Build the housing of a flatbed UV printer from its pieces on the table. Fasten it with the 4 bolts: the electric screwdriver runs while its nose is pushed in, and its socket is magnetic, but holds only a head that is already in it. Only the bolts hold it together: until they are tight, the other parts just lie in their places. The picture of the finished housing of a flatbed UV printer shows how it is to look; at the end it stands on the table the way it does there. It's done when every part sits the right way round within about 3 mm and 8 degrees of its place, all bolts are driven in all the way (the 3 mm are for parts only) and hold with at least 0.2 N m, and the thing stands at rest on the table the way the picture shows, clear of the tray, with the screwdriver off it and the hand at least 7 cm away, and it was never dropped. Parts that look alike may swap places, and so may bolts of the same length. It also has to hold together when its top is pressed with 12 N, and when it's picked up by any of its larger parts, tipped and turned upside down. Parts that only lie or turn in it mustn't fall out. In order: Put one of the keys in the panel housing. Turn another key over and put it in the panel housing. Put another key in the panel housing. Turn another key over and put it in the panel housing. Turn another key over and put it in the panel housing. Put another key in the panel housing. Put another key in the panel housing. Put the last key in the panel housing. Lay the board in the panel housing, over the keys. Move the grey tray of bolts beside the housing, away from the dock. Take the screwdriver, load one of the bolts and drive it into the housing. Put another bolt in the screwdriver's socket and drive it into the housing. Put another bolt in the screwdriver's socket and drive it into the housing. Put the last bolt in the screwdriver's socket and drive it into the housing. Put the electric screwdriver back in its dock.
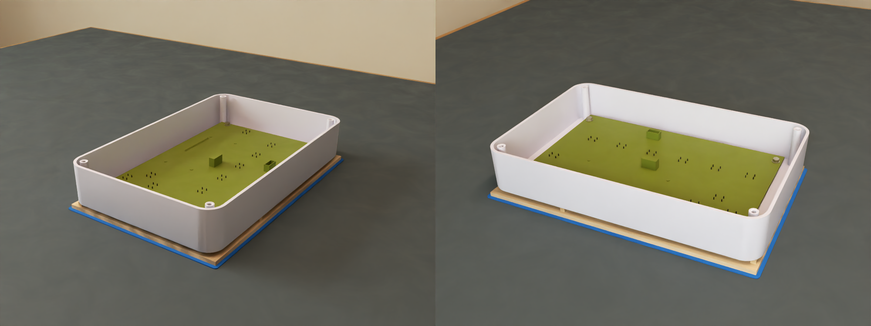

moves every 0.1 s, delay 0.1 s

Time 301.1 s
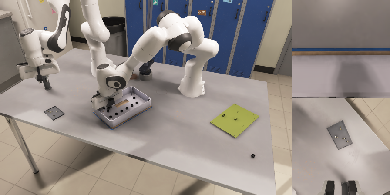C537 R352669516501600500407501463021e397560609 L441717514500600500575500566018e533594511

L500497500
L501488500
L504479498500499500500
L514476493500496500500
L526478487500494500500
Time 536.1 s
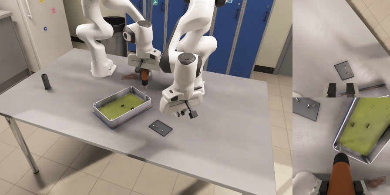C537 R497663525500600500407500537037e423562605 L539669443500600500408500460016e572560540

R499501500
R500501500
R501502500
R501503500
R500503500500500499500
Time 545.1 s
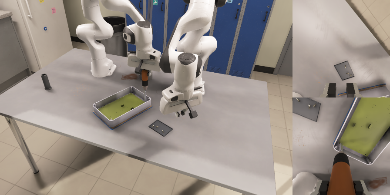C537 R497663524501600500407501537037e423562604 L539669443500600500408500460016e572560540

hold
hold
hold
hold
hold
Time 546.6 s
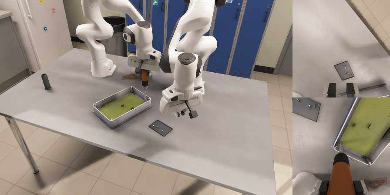C537 R497663524501600500407501537037e423562604 L539669443500600500408500460016e572560540

hold
hold
hold
hold
hold
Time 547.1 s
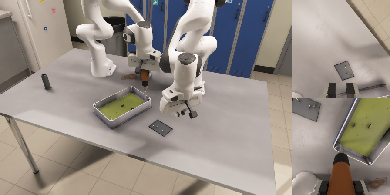C537 R497663524501600500407501537037e423562604 L539669443500600500408500460016e572560540

hold
hold
hold
hold
hold
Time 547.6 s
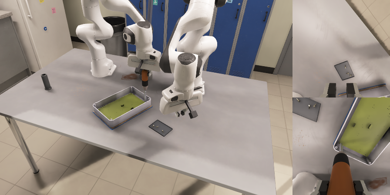C537 R497663524501600500407501537037e423562604 L539669443500600500408500460016e572560540

hold
hold
hold
hold
hold
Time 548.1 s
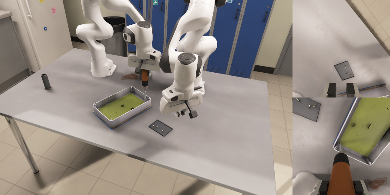C537 R497663524501600500407501537037e423562604 L539669443500600500408500460016e572560540

hold
hold
hold
hold
hold
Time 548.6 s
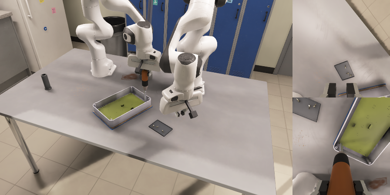C537 R497663524501600500407501537037e423562604 L539669443500600500408500460016e572560540

hold
hold
hold
hold
hold
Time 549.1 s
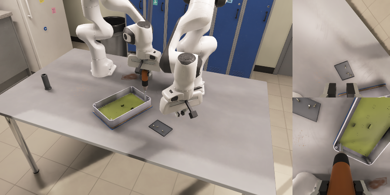C537 R497663524501600500407501537037e423562604 L539669443500600500408500460016e572560540

hold
hold
hold
hold
hold
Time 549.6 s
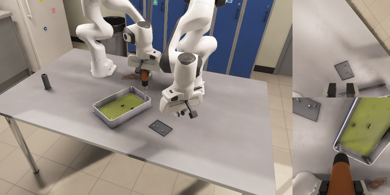C537 R497663524501600500407501537037e423562604 L539669443500600500408500460016e572560540

hold
hold
hold
hold
hold
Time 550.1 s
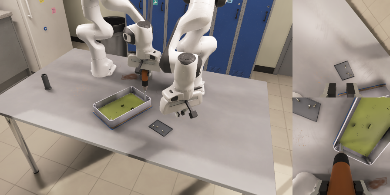C537 R497663524501600500407501537037e423562604 L539669443500600500408500460016e572560540

hold
hold
hold
hold
hold
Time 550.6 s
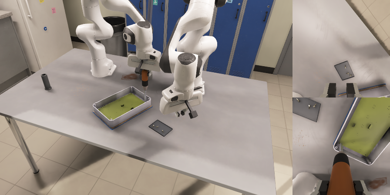C537 R497663524501600500407501537037e423562604 L539669443500600500408500460016e572560540

hold
hold
hold
hold
hold
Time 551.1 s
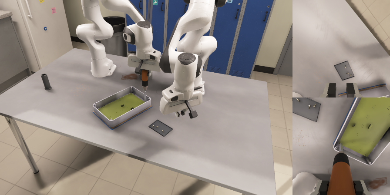C537 R497663524501600500407501537037e423562604 L539669443500600500408500460016e572560540

hold
hold
hold
hold
hold
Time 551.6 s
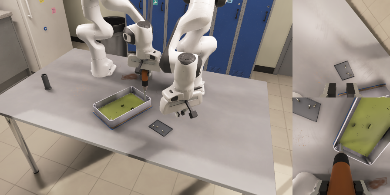C537 R497663524501600500407501537037e423562604 L539669443500600500408500460016e572560540

hold
hold
hold
hold
R500502501
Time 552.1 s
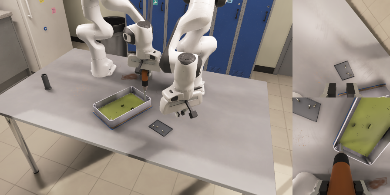C537 R497663524501600500407501537037e423562604 L539669443500600500408500460016e572560540

R499501501
R498500502
R498500503
R498501503
R498501502
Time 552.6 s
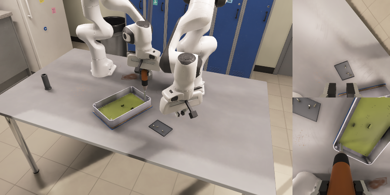C537 R497663525502600500407501537037e423561605 L539669443500600500408500460016e572560540

R498501502
hold
hold
R501498499
R501499498
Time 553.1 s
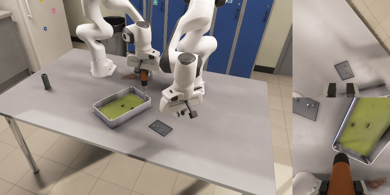C537 R496664525501600500407501537037e423561605 L539669443500600500408500460016e572560540

R501500498
hold
hold
R500499500
hold
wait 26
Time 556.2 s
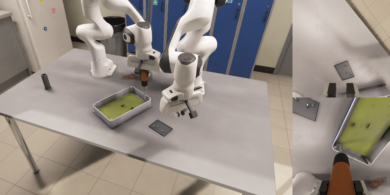C537 R496664525501600501407501537037e423562604 L539669443500600500408500460016e572560540

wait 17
R501500500
R501502500
R500504500
R499505500
R499508500
R499508500
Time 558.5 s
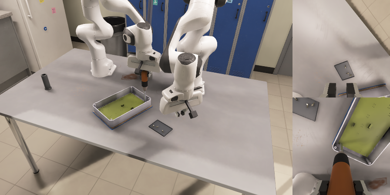C537 R497665525501600501407500537037e423562603 L539669443500600500408500460016e572560540

R499508501
R499508501
hold
hold
R498508502
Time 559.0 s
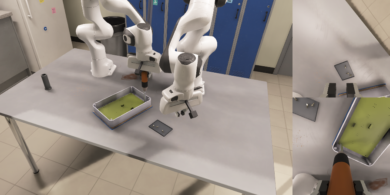C537 R497666524501600501407500537037e423562603 L539669443500600500408500460016e572560540

hold
R499508501
hold
R499508501
R499508502
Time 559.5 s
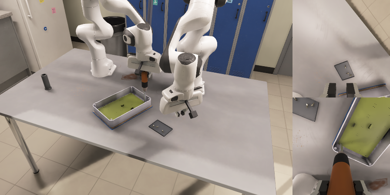C537 R497666524501600500407500537037e424562603 L539669443500600500408500460016e572560540

hold
R499508501
hold
R499508501
hold
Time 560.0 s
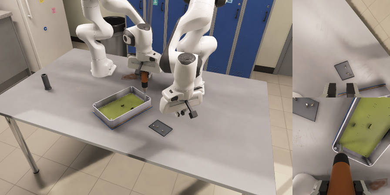C537 R497666524501600500407500537037e424562603 L539669443500600500408500460016e572560540

R499509501
hold
hold
hold
hold
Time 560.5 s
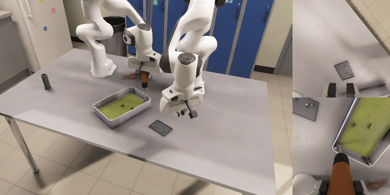C537 R497666524500600501407500537037e424562602 L539669443500600500408500460016e572560540

hold
R499509502
hold
hold
hold
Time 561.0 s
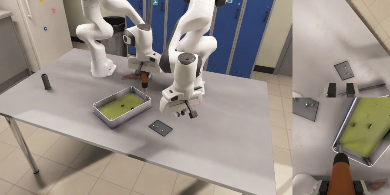C537 R497667525500600500407500537037e424562602 L539669443500600500408500460016e572560540

hold
hold
hold
hold
hold
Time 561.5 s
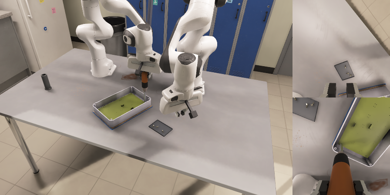C537 R497667525500600500407500537037e424562602 L539669443500600500408500460016e572560540

hold
hold
hold
hold
hold
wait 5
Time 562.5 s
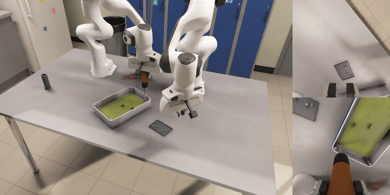C537 R497667525500600500407500537037e424562602 L539669443500600500408500460016e572560540

hold
hold
hold
hold
hold
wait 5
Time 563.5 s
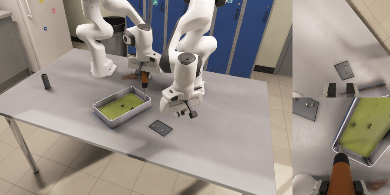C537 R497667525500600500407500537037e424562602 L539669443500600500408500460016e572560540

hold
hold
hold
hold
hold
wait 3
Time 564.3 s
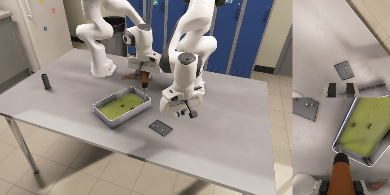C537 R497667525500600500407500537037e424562602 L539669443500600500408500460016e572560540

hold
hold
hold
hold
hold
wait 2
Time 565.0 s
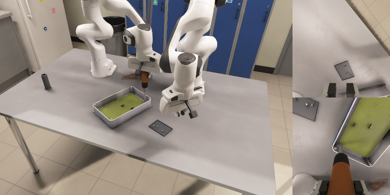C537 R497667525500600500407500537037e424562602 L539669443500600500408500460016e572560540

hold
hold
hold
hold
hold
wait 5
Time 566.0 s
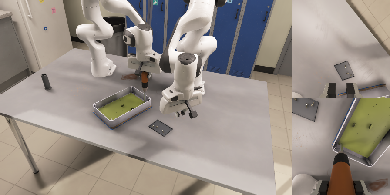C537 R497667525500600500407500537037e424562602 L539669443500600500408500460016e572560540

hold
hold
hold
hold
hold
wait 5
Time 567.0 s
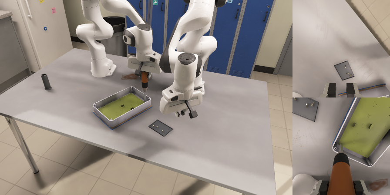C537 R497667525500600500407500537037e424562602 L539669443500600500408500460016e572560540

hold
hold
hold
hold
hold
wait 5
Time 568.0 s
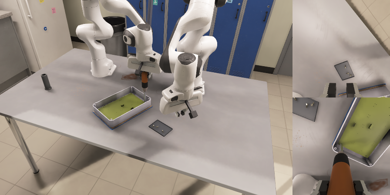C537 R497667525500600500407500537037e424562602 L539669443500600500408500460016e572560540

hold
hold
hold
hold
hold
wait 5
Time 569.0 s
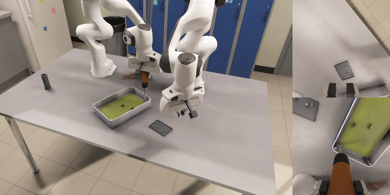C537 R497667525500600500407500537037e424562602 L539669443500600500408500460016e572560540

hold
hold
hold
hold
hold
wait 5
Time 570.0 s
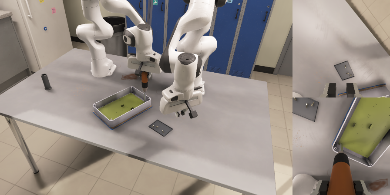C537 R497667525500600500407500537037e424562602 L539669443500600500408500460016e572560540

hold
hold
hold
hold
hold
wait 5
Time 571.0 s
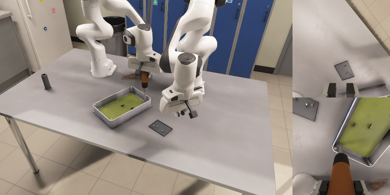C537 R497667525500600500407500537037e424562602 L539669443500600500408500460016e572560540

hold
hold
hold
hold
hold
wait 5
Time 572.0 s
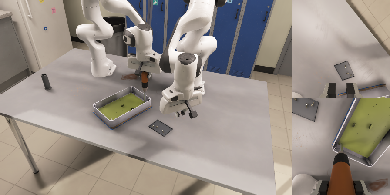C537 R497667525500600500407500537037e424562602 L539669443500600500408500460016e572560540

hold
hold
hold
hold
hold
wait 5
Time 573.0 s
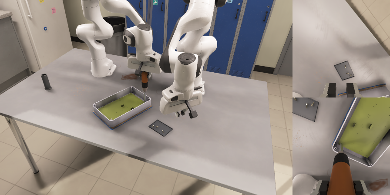C537 R497667525500600500407500537037e424562602 L539669443500600500408500460016e572560540

hold
hold
hold
hold
hold
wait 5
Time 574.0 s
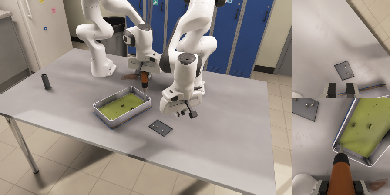C537 R497667525500600500407500537037e424562602 L539669443500600500408500460016e572560540

R498506501
R498503501
R499500501 L500494500
R500498501 L500486501
R499497501 L498487503
R499496501 L495497507
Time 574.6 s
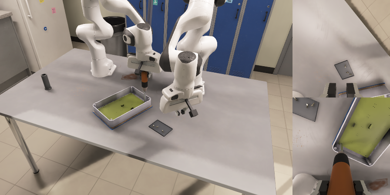C537 R497666525501600500407501537037e423562603 L539667443500600500408500460016e571559542

R499493500 L492511513
R500489500 L489522517
R497482499 L486532520500499500500
R493475498 L484538521
R481470495 L484541522
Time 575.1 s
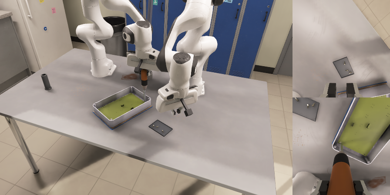C537 R496662525501600501407500537037e423561605 L534673449500600500409500459016e570559543

R469469492 L486543522e506508475
R459470489 L485543521
R456471489 L485544520500499500500
R453473491500500501500 L486543518
R452475493 L490540515
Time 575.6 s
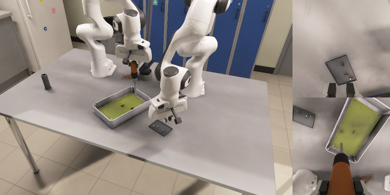C537 R480647521501600501407501537037e419558618 L526696461500600500409500458016e572564529

R453479495 L494532510
R455483498 L497524505
R462488502 L499514501
R474494505
R486498505
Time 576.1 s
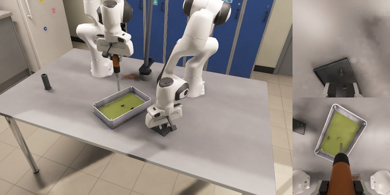C537 R457637519501600500407501537037e417556629 L523711465500600501409500458016e570571518

hold
hold
hold
hold
L500500500
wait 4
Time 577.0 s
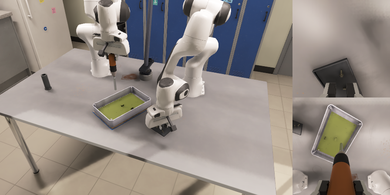C537 R453637520500600500407500537037e416556631 L523711465500600500409500458016e570571518

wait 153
L499505502500500500503
L497513505
L497518506500501500500
L499517503500501500496e497510487
L500511500
L500506500
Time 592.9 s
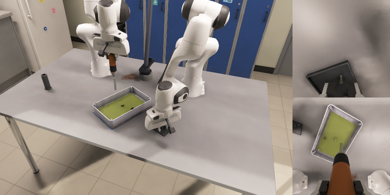C537 R453637520500600500407500537037e416556631 L522717467500600500409500459016e568575513

L500503500
L501503499
L500502499
hold
L500501500499500500486
